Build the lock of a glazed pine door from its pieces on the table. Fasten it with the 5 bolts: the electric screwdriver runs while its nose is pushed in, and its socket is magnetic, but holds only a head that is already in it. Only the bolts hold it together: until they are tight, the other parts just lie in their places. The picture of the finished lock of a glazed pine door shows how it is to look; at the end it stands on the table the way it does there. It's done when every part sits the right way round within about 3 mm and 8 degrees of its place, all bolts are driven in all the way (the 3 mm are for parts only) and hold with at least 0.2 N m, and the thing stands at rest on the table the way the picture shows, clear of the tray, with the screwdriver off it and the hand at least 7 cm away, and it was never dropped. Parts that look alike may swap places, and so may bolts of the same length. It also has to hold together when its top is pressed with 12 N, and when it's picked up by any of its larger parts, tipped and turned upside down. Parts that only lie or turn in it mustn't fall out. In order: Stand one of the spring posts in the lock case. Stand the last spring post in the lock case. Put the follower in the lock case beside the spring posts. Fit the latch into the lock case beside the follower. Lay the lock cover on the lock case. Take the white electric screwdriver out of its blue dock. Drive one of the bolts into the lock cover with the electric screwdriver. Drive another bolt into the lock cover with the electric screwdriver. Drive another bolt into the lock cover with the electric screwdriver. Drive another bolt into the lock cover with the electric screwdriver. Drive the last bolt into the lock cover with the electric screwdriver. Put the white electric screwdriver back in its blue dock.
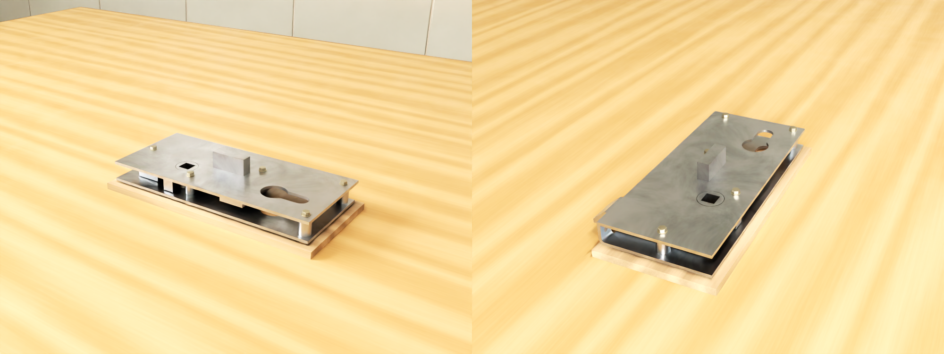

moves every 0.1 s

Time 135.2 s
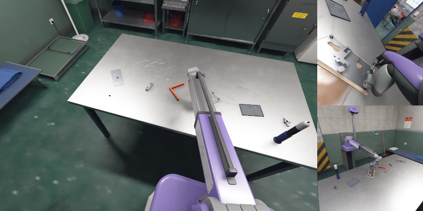C555 R574716409499600499549500413000t518535604i519559604m507532570r492529564l483531556e556659406 E517555

hold
R501499499
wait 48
Rt499503497
hold
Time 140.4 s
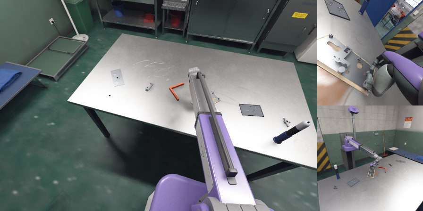C555 R574716409498600499549500413000t518535604i519559604m507532570r492529564l483531556e557660406 E517555

hold
hold
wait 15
Rt500503497
hold
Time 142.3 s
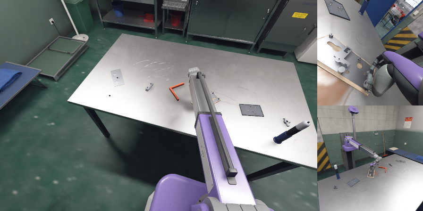C555 R574716409498600499549500413000t518535604i519559604m507532570r492529564l483531556e557660406 E517555

hold
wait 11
R501501499499500501500
R502503498499501502500
R504506498498501504500
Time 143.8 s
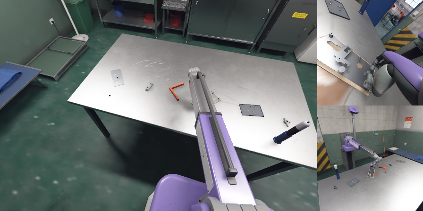C555 R575717409497600498548500412000t518535604i519559604m507532570r492529564l483531556e558660407 E517555

R504508498497501505500
R504508499
R502506499
R501503499
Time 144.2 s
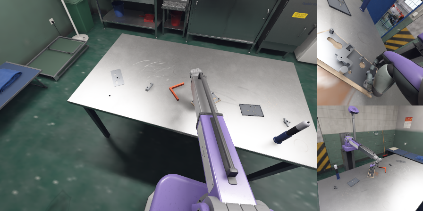C555 R576720408493600495548499412000t518535604i519559604m507532570r492529564l483531556e560663408 E517555

R501502499
R501501499
R501501498
Rt500503498
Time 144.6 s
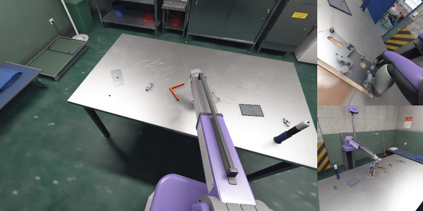C555 R576721408493600495548499412000t518535604i519559604m507532570r492529564l483531556e560664408 E517555

hold
R500501499
hold
hold
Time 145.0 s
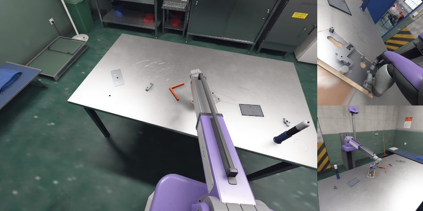C555 R576721408493600495548499412000t518535604i519559604m507532570r492529564l483531556e560664408 E517555

R500501499
hold
hold
hold
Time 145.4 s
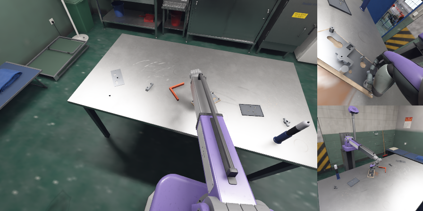C555 R575721408493600495548499412000t518535604i519559604m507532570r492529564l483531556e560664408 E517555

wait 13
Rt500503497i500495498
hold
R500500499
R500499500
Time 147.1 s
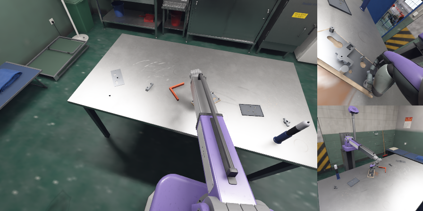C555 R575721408493600495548499412000t518535604i519559604m507532570r492529564l483531556e560664408 E517555

R500499501
R500499501
R500499501
hold
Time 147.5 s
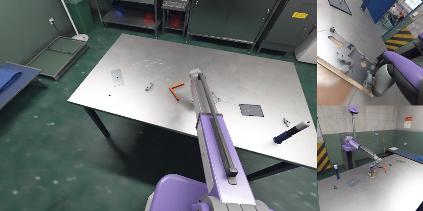C555 R575721409493600495548499412000t518535604i519559604m507532570r492529564l483531556e560664409 E517555

hold
R500500499
hold
R500501498
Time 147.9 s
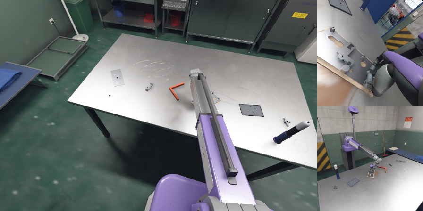C555 R575721409493600495548499412000t518535604i519559604m507532570r492529564l483531556e560664409 E517555

R501500498
hold
R502499499
R501499500
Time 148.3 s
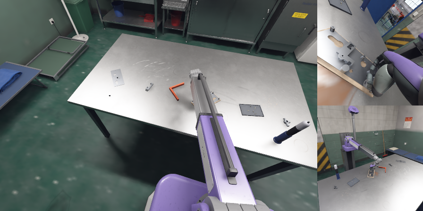C555 R575722409493600495548499412000t518535604i519559604m507532570r492529564l483531556e560664408 E517555

hold
hold
hold
R501500498
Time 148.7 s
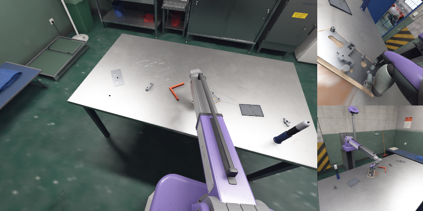C555 R575722409493600495548499412000t518535604i519559604m507532570r492529564l483531556e560664409 E517555

hold
hold
hold
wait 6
R501499499
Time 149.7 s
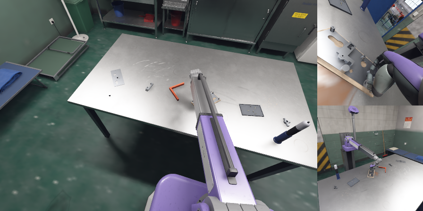C555 R575722409493600495548499412000t518535604i519559604m507532570r492529564l483531556e560664408 E517555

hold
hold
hold
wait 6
R501500499i501495498
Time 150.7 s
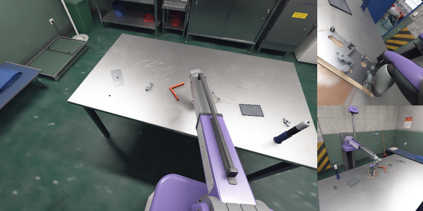C555 R575722409493600495548499412000t518535604i519559604m507532570r492529564l483531556e560664409 E517555

hold
R500501499i501496498l500500501
Rt500502499i500498499r500500499
Rt500499500i499500500r500500501l501500500
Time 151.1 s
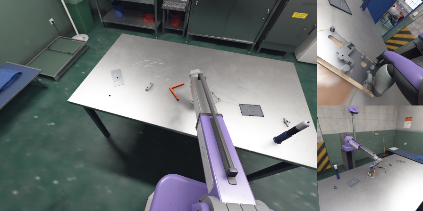C555 R575722409493600495548499412000t518535604i519560604m507533570r492529564l483531556e560665409 E517555

Rr500500501l501500500
Rt500499500i500501500r500500499
Rt500499500r500500499
Rt500497500i499503501
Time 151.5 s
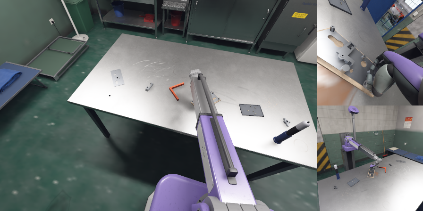C555 R575722409493600495548499412000t518534604i519560604m507533570r492529564l483531556e560665409 E517555

Rt500494500i499507502m500500503r500500502l500500502
Ri499508502m500502506r500500503l499500505
Rt500498500i499508502m500502510r499501509l499501510
Rm500501505l500500507
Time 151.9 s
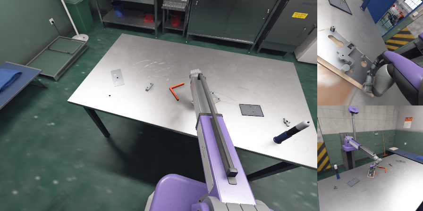C555 R575722409493600495548499412006t518528604i518565604m507534576r492529569l482531561e560665409 E517555

Ri499505502m500500507l500500506
Rm500502507r500501503l500500505
R501499498m499502507r500501503
R501497498m500501503r500501503
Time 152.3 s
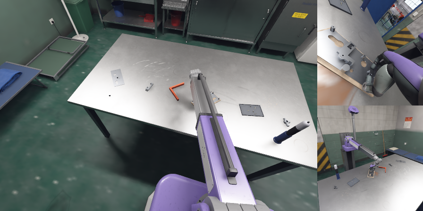C555 R575722409493600495548499412007t518529604i518567604m507535585r492530576l482531568e560665409 E517555

R500491498i499503502m500501502l500501502
R499484498
R498479497i500498500l500501502
R498477496i501496499
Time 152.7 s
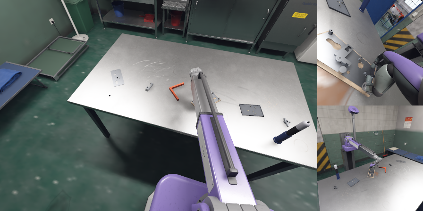C555 R575717408493600495548499412009t518529604i517570606m507536586r492531578l482532569e560661408 E517555

R497479495
R497483496
R498489497
hold
